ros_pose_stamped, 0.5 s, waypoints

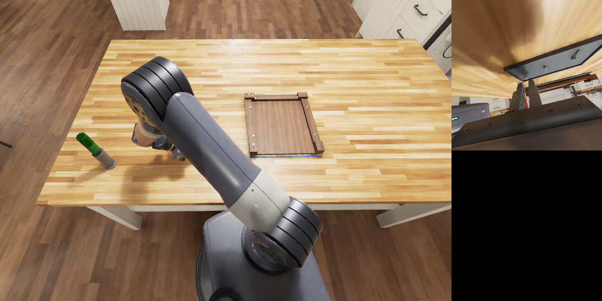R 431 133 792, -6 -79 -61, 100 -8 0, 11. Base. Camera 7 140 1480, 50 -11 -86, -22 -98 0
pose: {position: {x: 0.4307, y: 0.1331, z: 0.7925}, orientation: {x: 0.659, y: 0.611, z: -0.322, w: 0.298}}
gripper: {position: 0.0110}
base: {forward: 0.0000, left: 0.0000, turn_left: 0.000}

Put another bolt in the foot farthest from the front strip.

pose: {position: {x: 0.4296, y: 0.1220, z: 0.7826}, orientation: {x: 0.659, y: 0.611, z: -0.323, w: 0.298}}
base: {forward: 0.0000, left: 0.0001, turn_left: 0.000}
